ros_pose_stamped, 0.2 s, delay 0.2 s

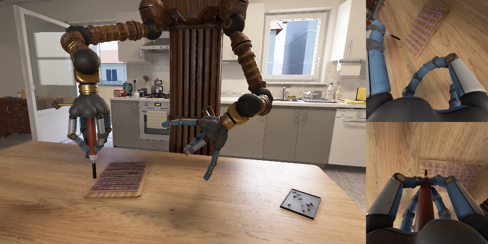R 758 -212 181, 0 1 -100, -89 46 0, 22, tips 0 -25 177, 20 -1 178, 1 17 178, -21 1 178. L 639 89 145, 0 -77 -64, -100 0 0, 0, tips 0 7 162, 126 0 172, 1 -8 162, -126 0 172. Base. Camera 1362 241 408, -96 -21 -20, -22 98 1
right_pose: {position: {x: 0.7581, y: -0.2122, z: 0.1812}, orientation: {x: -0.518, y: 0.856, z: 0.002, w: 0.003}}
right_gripper: {position: 0.0221}
right_thumb: {thumb_x: 0.0000, thumb_y: -0.0247, thumb_z: 0.1774}
right_index: {index_x: 0.0196, index_y: -0.0008, index_z: 0.1784}
right_middle: {middle_x: 0.0008, middle_y: 0.0170, middle_z: 0.1778}
right_ring: {ring_x: -0.0213, ring_y: 0.0012, ring_z: 0.1776}
left_pose: {position: {x: 0.6392, y: 0.0894, z: 0.1451}, orientation: {x: 0.642, y: -0.639, z: 0.299, w: 0.300}}
left_gripper: {position: 0.0000}
left_thumb: {thumb_x: 0.0000, thumb_y: 0.0071, thumb_z: 0.1620}
left_index: {index_x: 0.1263, index_y: 0.0000, index_z: 0.1717}
left_middle: {middle_x: 0.0006, middle_y: -0.0080, middle_z: 0.1621}
left_ring: {ring_x: -0.1260, ring_y: 0.0000, ring_z: 0.1720}
base: {forward: 0.0000, left: 0.0000, turn_left: 0.000}

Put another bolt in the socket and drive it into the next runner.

right_pose: {position: {x: 0.7557, y: -0.2112, z: 0.1841}, orientation: {x: -0.518, y: 0.856, z: 0.008, w: -0.001}}
right_gripper: {position: 0.0067}
right_thumb: {thumb_x: 0.0000, thumb_y: 0.0032, thumb_z: 0.1598}
right_index: {index_x: -0.0218, index_y: -0.0004, index_z: 0.1472}
right_middle: {middle_x: 0.0000, middle_y: -0.0230, middle_z: 0.1469}
right_ring: {ring_x: 0.0171, ring_y: 0.0002, ring_z: 0.1491}
left_pose: {position: {x: 0.6371, y: 0.0894, z: 0.1456}, orientation: {x: 0.641, y: -0.639, z: 0.300, w: 0.300}}
left_thumb: {thumb_x: 0.0000, thumb_y: 0.0050, thumb_z: 0.1612}
left_index: {index_x: 0.1271, index_y: 0.0000, index_z: 0.1714}
left_middle: {middle_x: 0.0001, middle_y: -0.0049, middle_z: 0.1602}
left_ring: {ring_x: -0.1260, ring_y: 0.0000, ring_z: 0.1721}
base: {forward: -0.0006, left: 0.0001, turn_left: 0.000}
